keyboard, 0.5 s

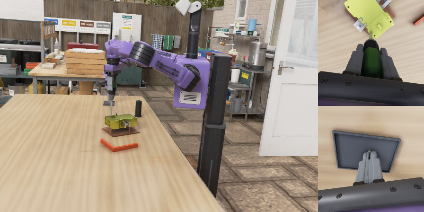R -318 544 2112, 4 100 2, -41 0 91, 2. L -223 322 1544, -1 100 1, -33 0 -95, 32. Base. Camera 1320, 2 25 97, 100 -7 0

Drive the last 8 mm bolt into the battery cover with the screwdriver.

R> z2 L> x6
